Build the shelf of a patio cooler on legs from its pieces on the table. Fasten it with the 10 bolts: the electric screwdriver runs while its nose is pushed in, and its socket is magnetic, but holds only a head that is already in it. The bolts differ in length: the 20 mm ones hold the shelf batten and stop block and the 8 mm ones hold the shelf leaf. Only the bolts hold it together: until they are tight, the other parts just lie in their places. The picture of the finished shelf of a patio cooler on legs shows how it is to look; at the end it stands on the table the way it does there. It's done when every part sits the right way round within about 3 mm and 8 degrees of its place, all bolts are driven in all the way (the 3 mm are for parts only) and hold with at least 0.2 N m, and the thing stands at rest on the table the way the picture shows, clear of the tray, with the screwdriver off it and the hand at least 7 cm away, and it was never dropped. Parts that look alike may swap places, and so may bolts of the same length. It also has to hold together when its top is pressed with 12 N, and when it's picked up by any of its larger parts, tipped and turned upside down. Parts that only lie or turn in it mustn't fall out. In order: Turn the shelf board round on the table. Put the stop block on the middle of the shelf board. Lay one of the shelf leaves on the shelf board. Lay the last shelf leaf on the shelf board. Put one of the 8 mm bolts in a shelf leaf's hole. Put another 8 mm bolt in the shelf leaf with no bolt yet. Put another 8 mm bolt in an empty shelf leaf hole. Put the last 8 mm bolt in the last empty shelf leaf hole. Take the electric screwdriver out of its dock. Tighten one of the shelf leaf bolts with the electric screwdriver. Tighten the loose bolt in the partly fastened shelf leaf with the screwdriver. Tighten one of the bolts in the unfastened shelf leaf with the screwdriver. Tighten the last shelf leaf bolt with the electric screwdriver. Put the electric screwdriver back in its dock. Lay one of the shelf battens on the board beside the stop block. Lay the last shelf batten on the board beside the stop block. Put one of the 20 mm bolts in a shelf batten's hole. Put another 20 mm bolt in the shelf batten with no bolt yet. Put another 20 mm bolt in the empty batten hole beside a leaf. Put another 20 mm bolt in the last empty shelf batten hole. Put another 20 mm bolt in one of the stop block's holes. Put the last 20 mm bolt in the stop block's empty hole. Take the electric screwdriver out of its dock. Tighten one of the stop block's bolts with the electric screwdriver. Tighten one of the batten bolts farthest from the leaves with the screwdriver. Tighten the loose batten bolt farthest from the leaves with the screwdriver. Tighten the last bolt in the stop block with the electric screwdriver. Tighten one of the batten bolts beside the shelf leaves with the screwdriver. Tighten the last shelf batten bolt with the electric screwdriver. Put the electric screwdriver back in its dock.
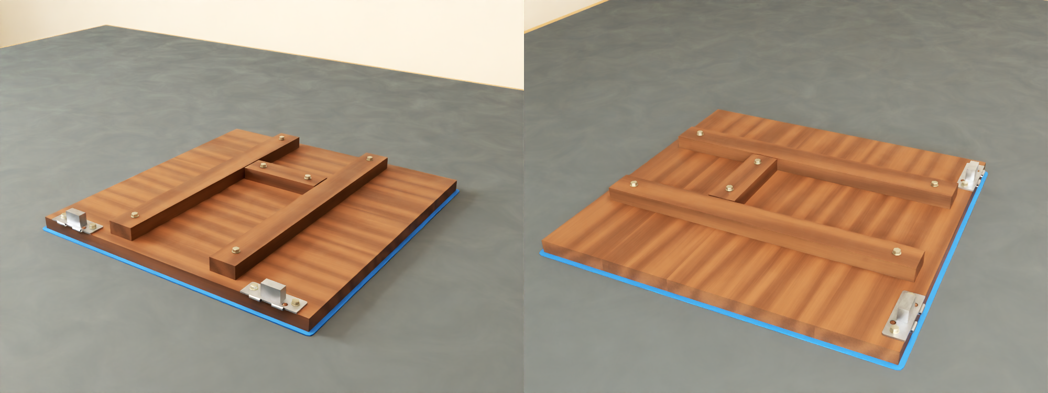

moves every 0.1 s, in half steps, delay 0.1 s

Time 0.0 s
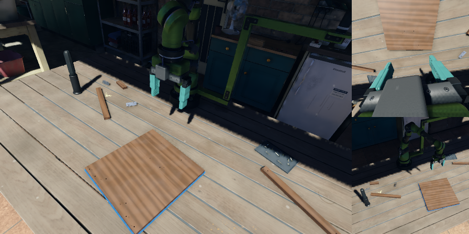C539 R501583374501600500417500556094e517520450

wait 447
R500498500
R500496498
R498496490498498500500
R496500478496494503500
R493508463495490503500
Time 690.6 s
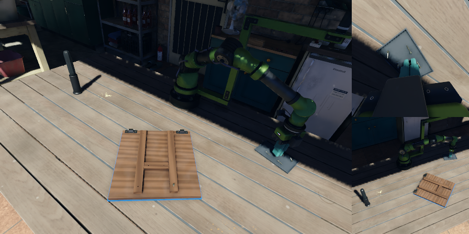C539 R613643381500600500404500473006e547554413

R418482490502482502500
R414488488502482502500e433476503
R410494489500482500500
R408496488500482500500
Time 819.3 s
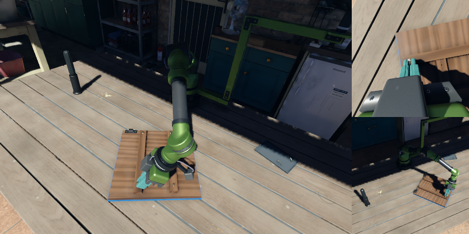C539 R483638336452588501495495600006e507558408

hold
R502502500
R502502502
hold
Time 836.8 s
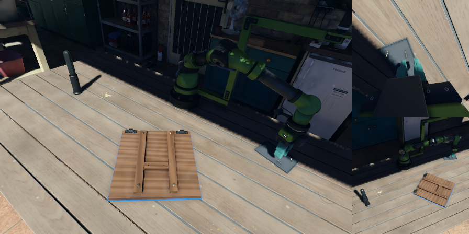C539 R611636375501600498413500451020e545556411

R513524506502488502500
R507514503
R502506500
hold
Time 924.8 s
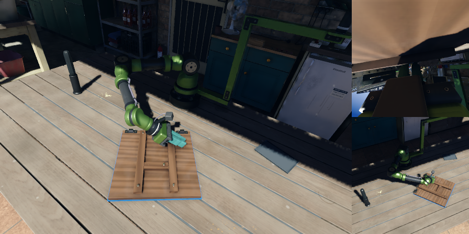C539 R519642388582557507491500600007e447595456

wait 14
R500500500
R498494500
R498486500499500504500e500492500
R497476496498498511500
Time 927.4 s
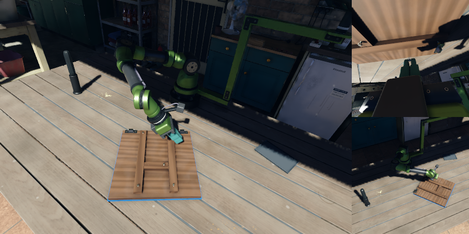C539 R513632381554584509484500599006e453572448

R472492471492496534500
R470494471492494534500e530462476
R470496471492494534500
R472498471490494534500
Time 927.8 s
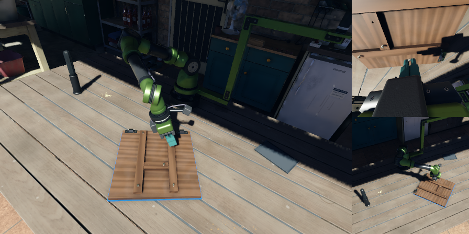C539 R507631375530595506480500598006e460562442

R472500471490494534500
R470500473490494534500
R471498475490494533500
R472498473490494533500
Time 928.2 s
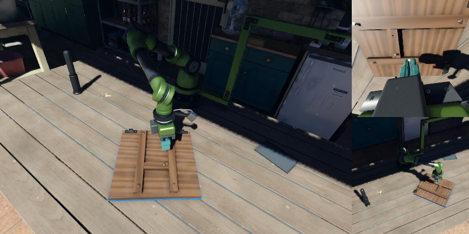C539 R500630369504600500476501597006e467554438

R472500473490494534500
R474502472490494534500e528486478
R476504472490494533500
R479506476490494531500
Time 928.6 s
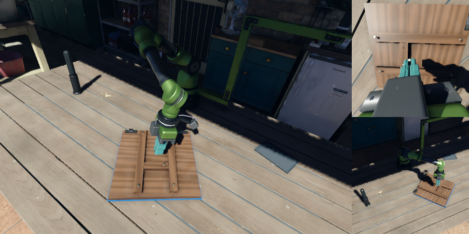C539 R495630364482598494471501596006e474550434

R482510479489494529500
R485512485490496522500
R490514490493498516500
R495512495496498511500
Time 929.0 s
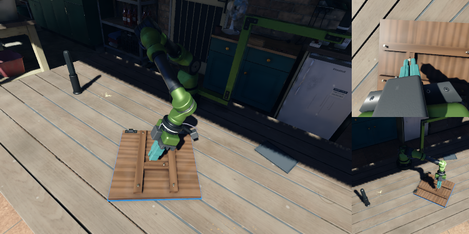C539 R490633359459590485467501594006e479548429

R498510498
hold
R500502500
hold
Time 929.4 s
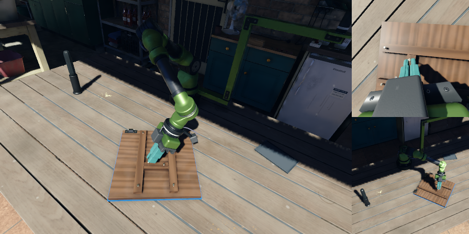C539 R489635358455588483466501594006e481549428

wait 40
R500502500
R500508500
R500512502
R500514502
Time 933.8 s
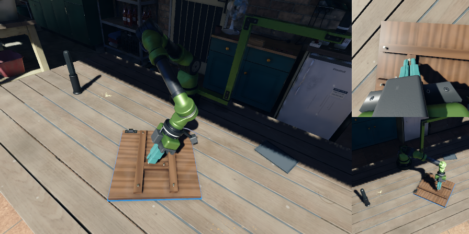C539 R489636358455588483466501594006e480549428

R500512500
R502508500
R500506500
hold
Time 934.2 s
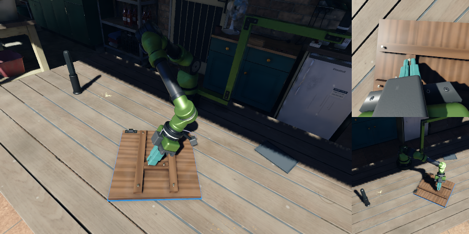C539 R489638358455588483466501594006e480550427

R498502500
hold
R500500498
hold
R502502498
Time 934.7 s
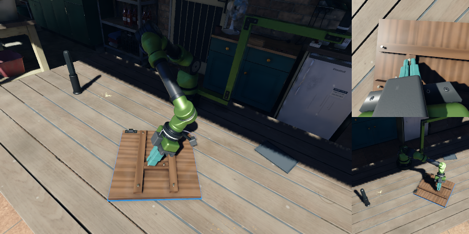C539 R489638358455588483466501594006e480550427

R504502499
hold
R502502502
hold
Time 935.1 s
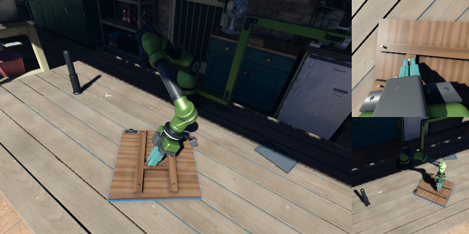C539 R489638358455588483466501594006e480550426

R499502504
hold
R498500500
R498500498
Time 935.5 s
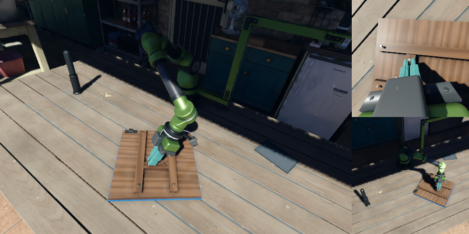C539 R489639358455588483466501594006e480550427

R497500496
R500500498
R500500500
hold
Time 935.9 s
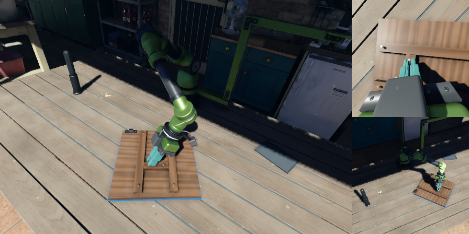C539 R489639358455588483466501594006e480551427

R500502500
hold
hold
hold
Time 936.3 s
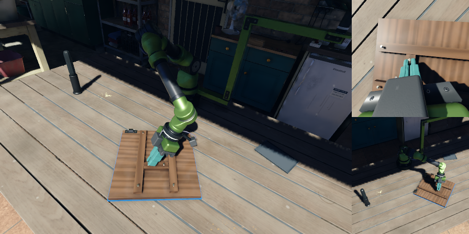C539 R489639358455588483466501594006e480551426

hold
hold
hold
hold
hold
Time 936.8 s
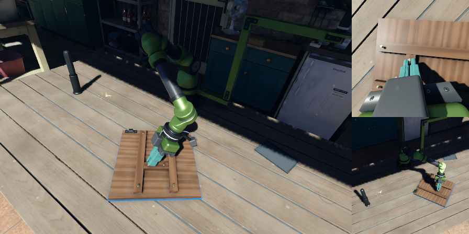C539 R489639358455588483466501594006e480551426

hold
R500502502
R498502502500500500514
R498502500500500500504
R498500500
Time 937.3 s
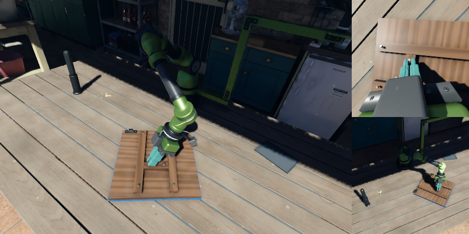C539 R489639358455588483466501594006e480551427

R498494500
R500484500
R502474498500500500508e500492508
R502470498
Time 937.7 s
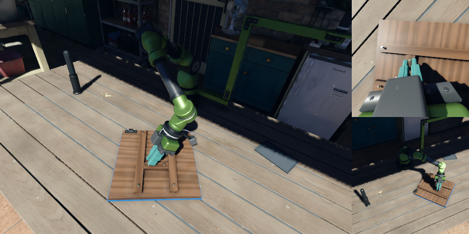C539 R488638358455588483466501594010e480550427

R500474500
R498482500
R500492500
R500498500
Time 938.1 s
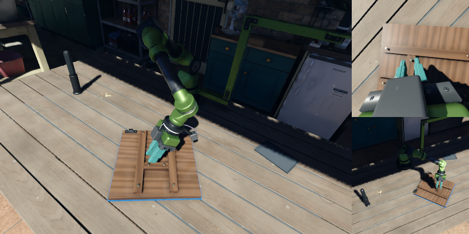C539 R488632358455588483466501594023e480547429

hold
hold
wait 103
R500494500
R498486502500500500540
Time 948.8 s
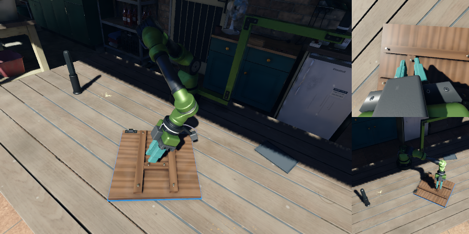C539 R489632358455588483466501594023e481547429

R493468505500502500540
R488452511500506500540
R480440520502508498533
R471432530502510498500e497466547
